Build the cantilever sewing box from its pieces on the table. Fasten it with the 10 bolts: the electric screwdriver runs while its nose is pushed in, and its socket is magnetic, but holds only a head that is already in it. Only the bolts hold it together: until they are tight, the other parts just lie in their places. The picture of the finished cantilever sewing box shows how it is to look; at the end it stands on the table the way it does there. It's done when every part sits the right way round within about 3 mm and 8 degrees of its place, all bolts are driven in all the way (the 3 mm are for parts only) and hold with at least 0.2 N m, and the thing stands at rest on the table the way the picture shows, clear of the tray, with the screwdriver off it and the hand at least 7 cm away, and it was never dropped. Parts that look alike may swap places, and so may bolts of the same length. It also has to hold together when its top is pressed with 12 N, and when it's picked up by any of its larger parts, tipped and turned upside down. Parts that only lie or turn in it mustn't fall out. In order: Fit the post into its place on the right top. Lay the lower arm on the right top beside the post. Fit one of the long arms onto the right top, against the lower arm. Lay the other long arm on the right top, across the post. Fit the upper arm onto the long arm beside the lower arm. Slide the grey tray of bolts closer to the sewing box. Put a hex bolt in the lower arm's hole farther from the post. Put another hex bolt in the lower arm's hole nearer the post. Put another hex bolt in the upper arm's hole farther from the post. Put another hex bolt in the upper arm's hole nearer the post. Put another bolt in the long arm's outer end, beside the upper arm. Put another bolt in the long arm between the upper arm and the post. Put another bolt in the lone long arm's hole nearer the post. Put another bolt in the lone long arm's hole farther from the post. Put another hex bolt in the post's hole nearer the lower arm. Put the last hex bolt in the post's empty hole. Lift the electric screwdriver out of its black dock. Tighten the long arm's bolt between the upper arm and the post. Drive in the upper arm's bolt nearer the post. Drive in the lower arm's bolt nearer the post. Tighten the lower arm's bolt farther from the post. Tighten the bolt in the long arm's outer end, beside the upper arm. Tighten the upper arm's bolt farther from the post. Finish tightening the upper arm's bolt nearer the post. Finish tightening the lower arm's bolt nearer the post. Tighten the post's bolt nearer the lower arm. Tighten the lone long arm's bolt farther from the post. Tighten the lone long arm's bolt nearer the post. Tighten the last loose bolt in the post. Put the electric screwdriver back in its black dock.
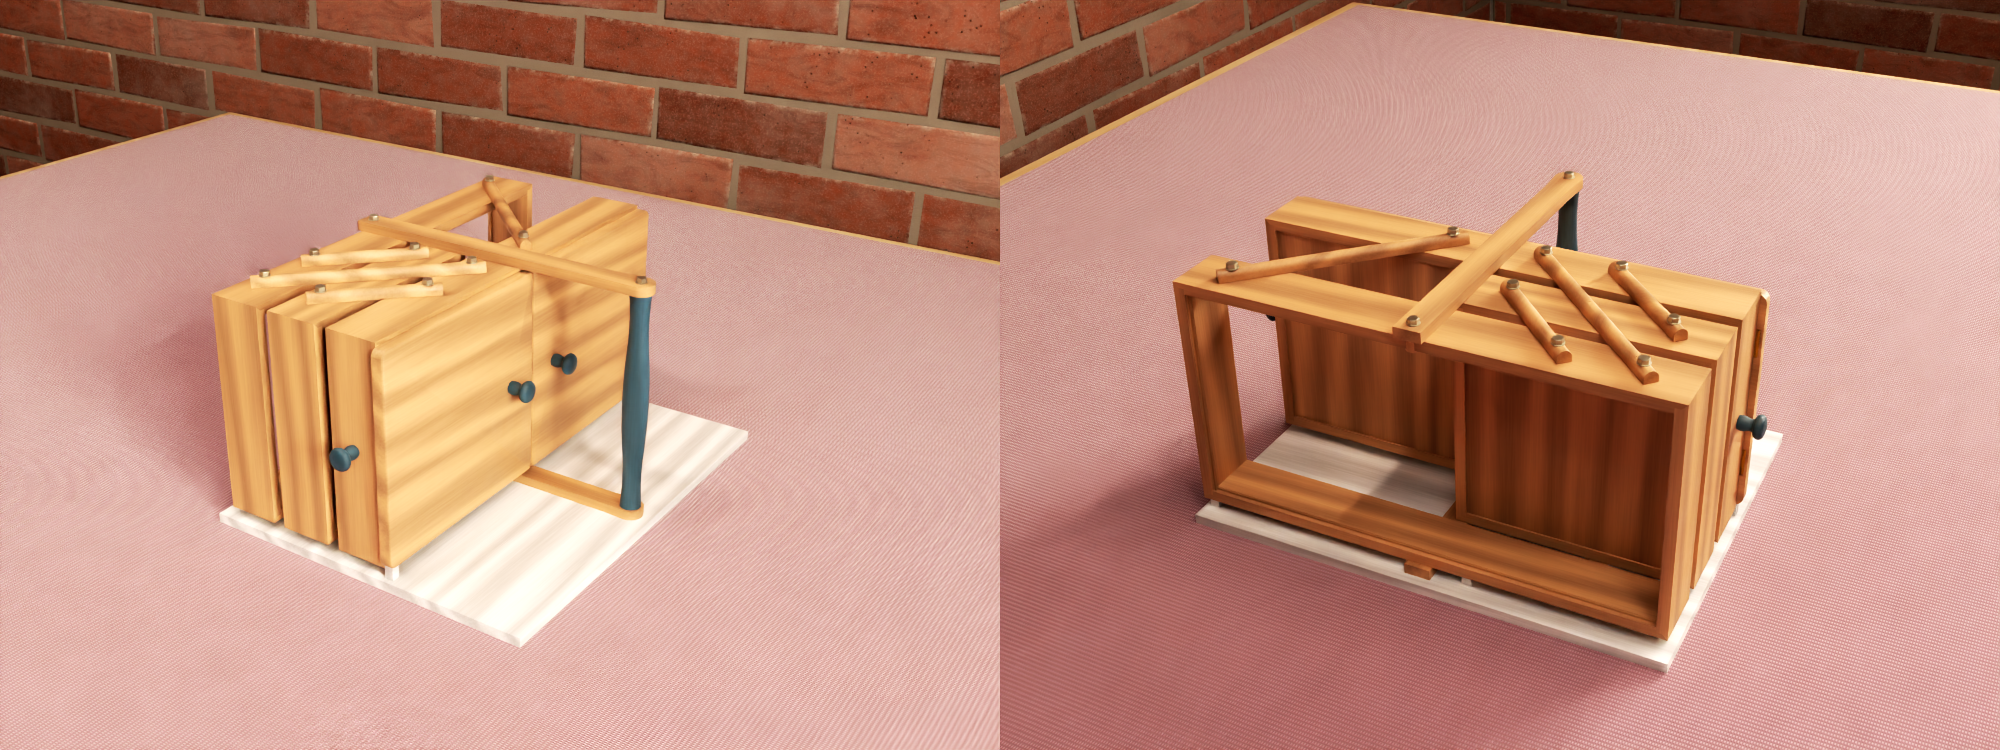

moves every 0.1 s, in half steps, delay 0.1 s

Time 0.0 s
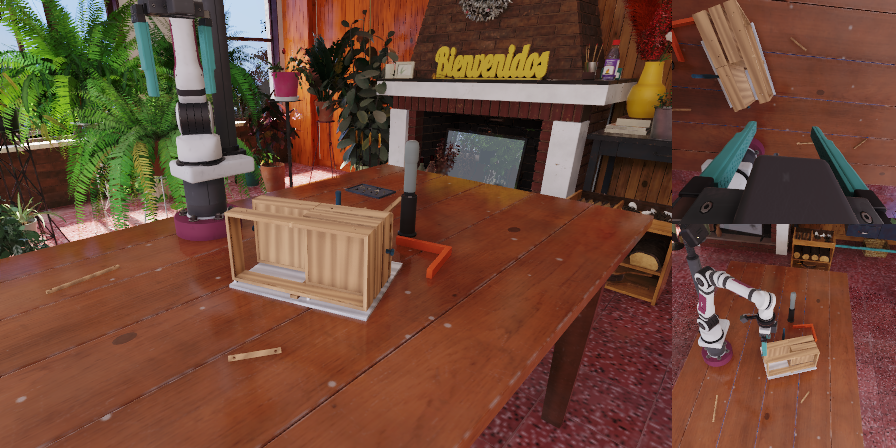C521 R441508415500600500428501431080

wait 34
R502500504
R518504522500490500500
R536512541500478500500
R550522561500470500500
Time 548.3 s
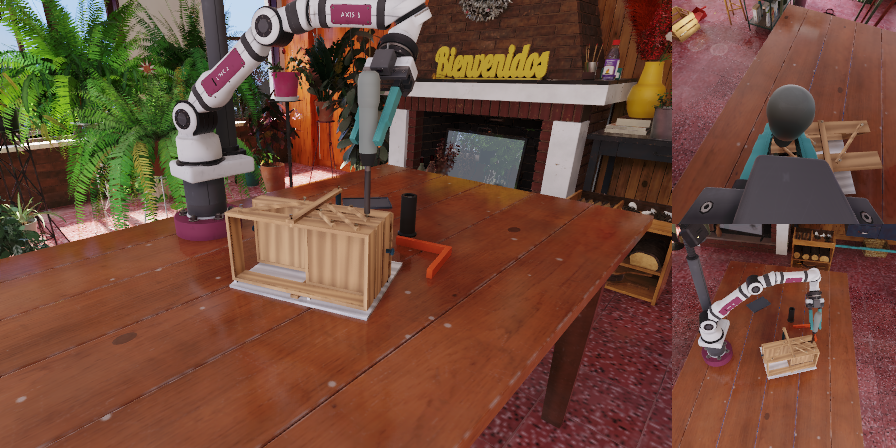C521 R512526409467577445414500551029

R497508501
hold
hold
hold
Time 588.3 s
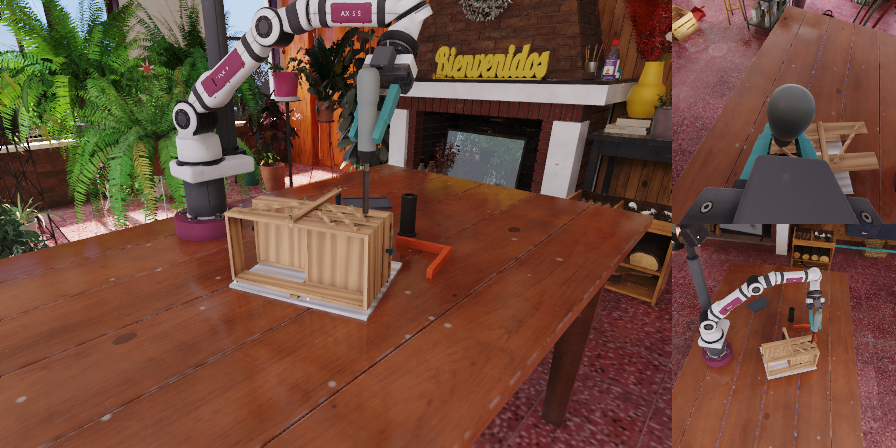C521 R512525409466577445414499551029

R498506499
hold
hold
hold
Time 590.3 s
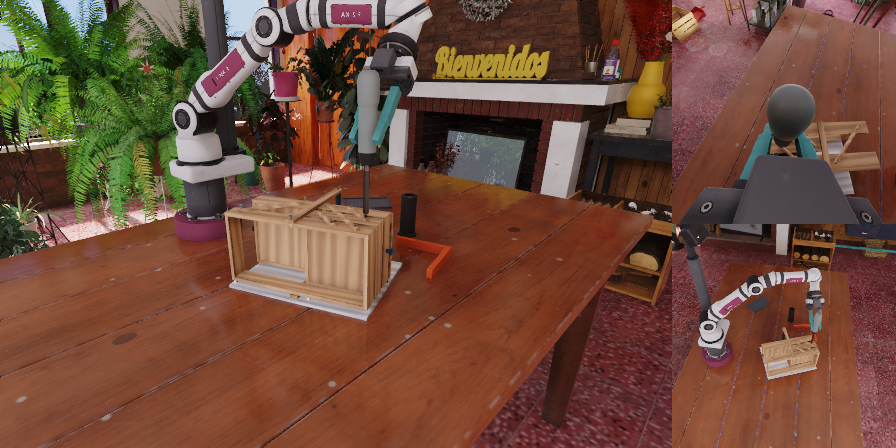C521 R512526409467577445414499551029

hold
hold
hold
hold
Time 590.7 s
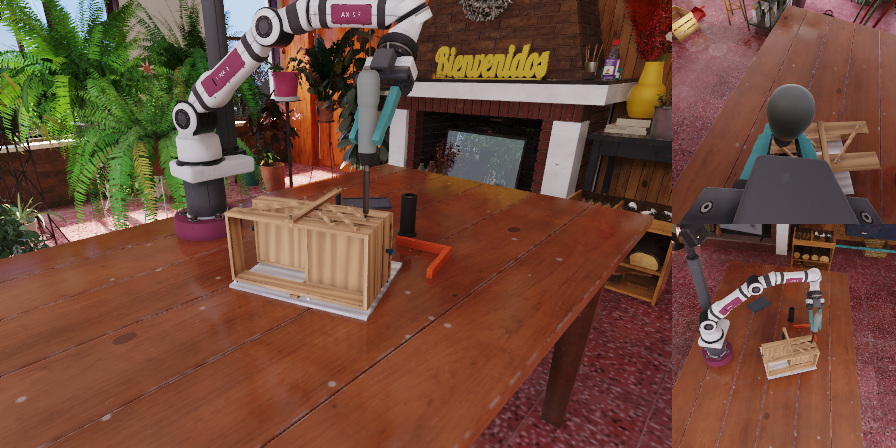C521 R512526409467577445414499551029

hold
hold
hold
hold
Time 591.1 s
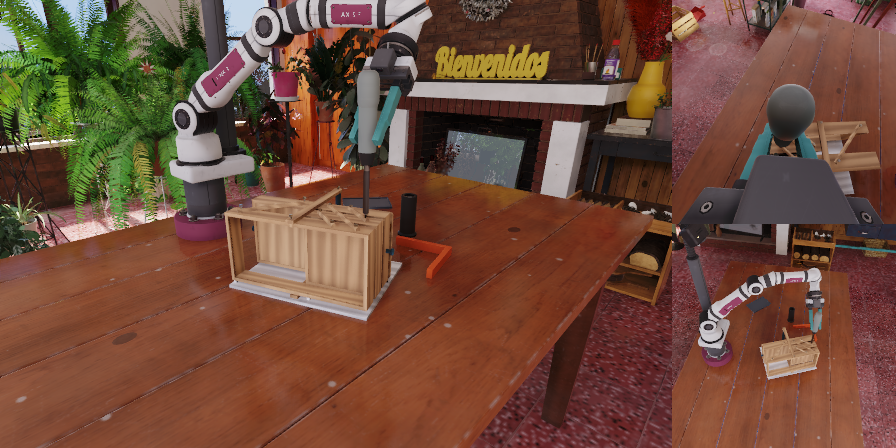C521 R512526409467577445414499551029

hold
hold
hold
hold
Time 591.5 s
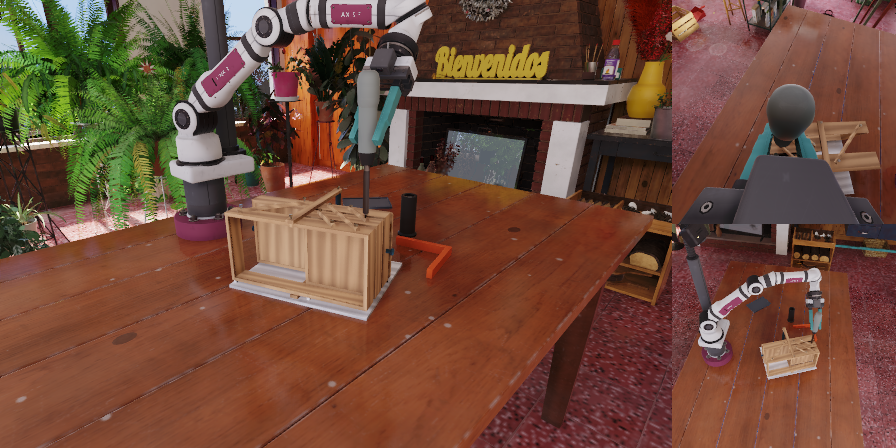C521 R512526409467577445414499551029

hold
hold
hold
hold
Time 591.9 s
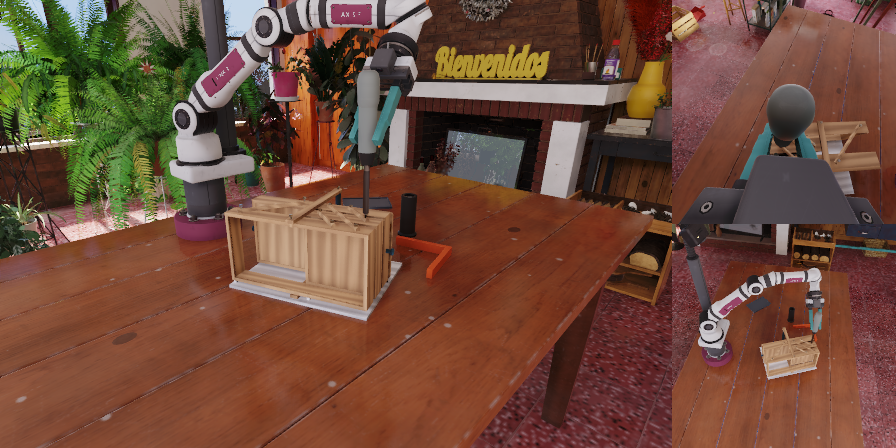C521 R512526409467577445414499551029

hold
hold
hold
hold
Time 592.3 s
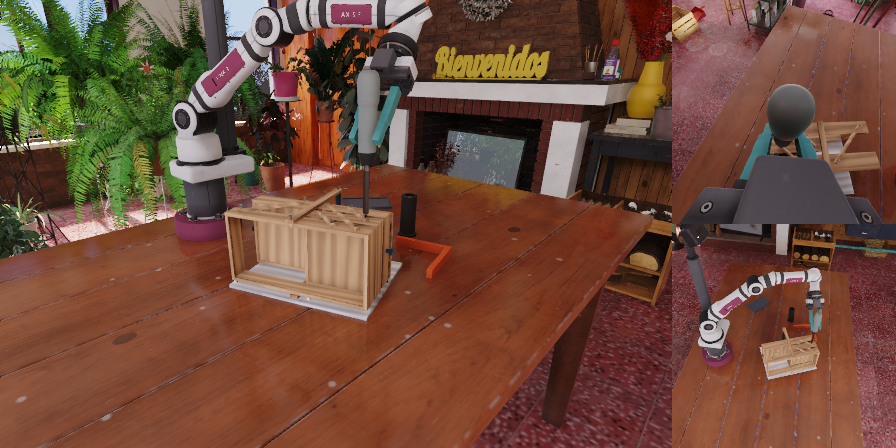C521 R512526409467577445414499551029

hold
hold
hold
hold
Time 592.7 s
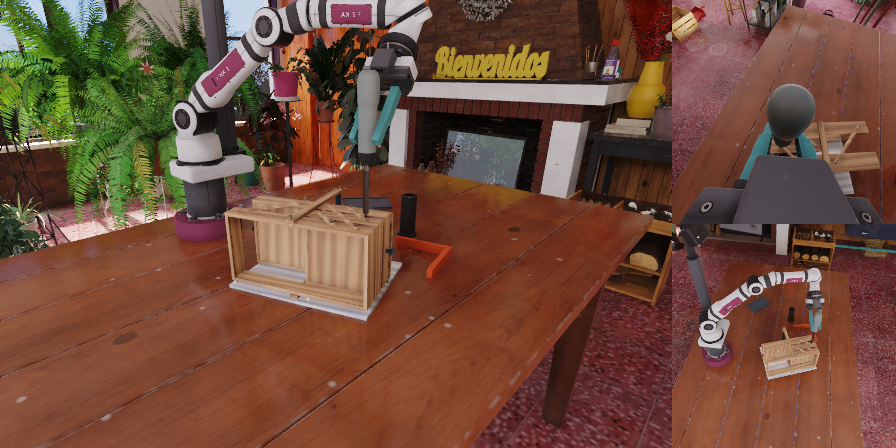C521 R512526409467577445414499551029

hold
hold
hold
hold
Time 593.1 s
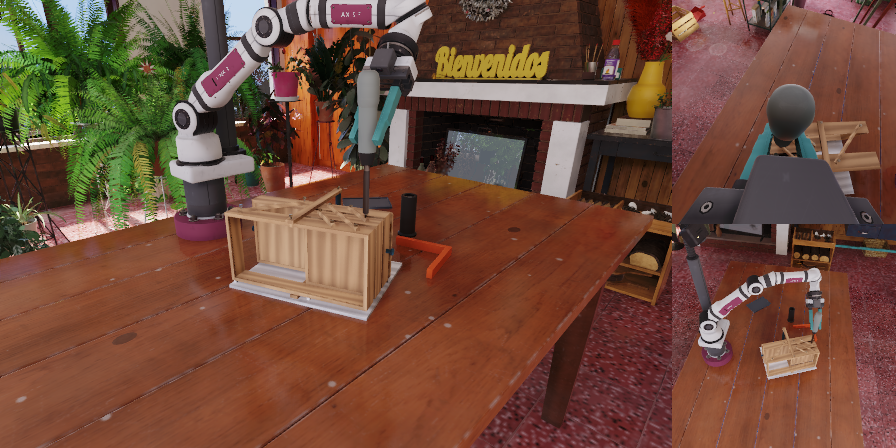C521 R512526409467577445414499551029

hold
hold
hold
hold
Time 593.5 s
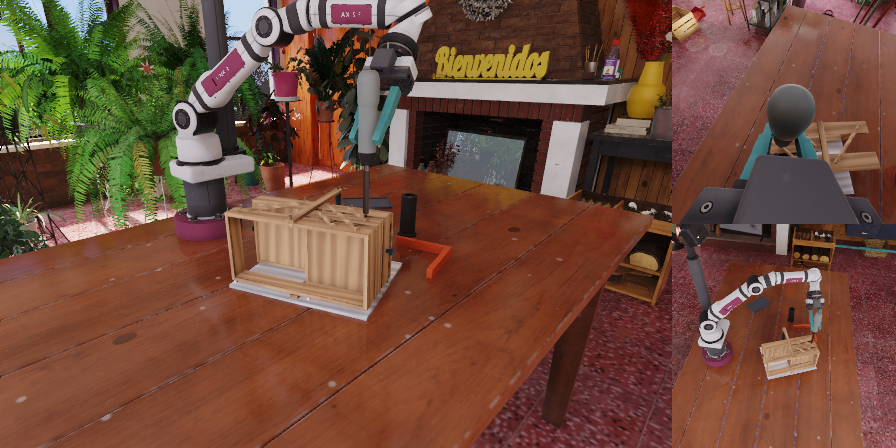C521 R512526409467577445414499551029

hold
hold
hold
hold
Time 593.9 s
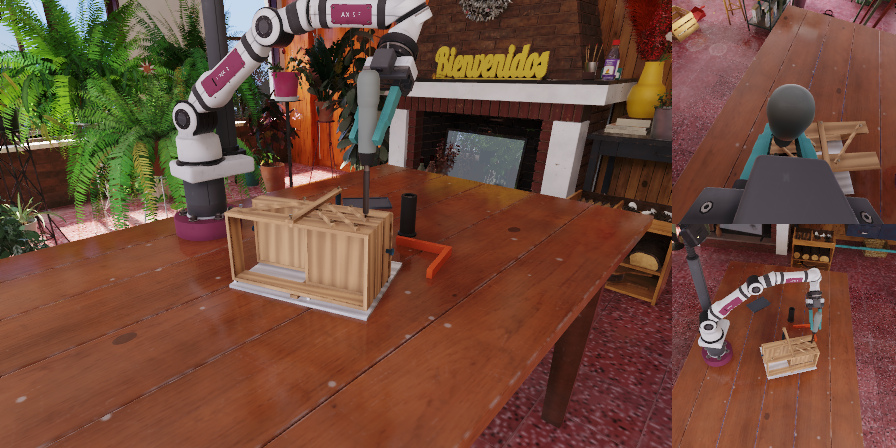C521 R512526409467577445414499551029

hold
hold
hold
hold
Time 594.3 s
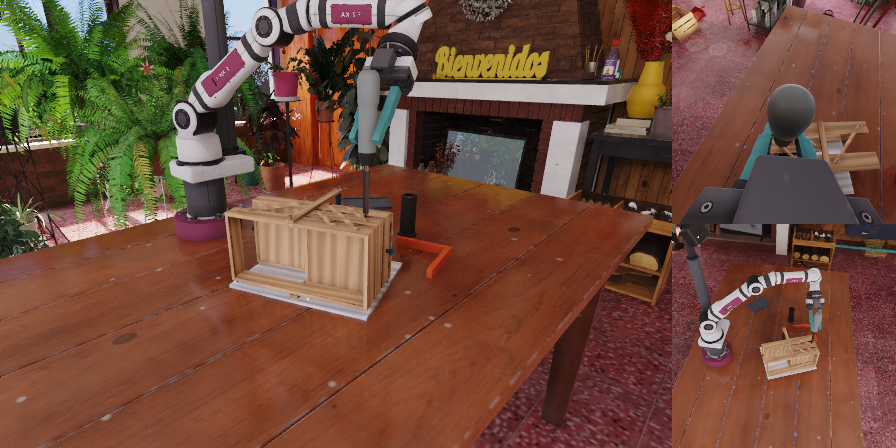C521 R512526409467577445414499551029

hold
hold
hold
hold
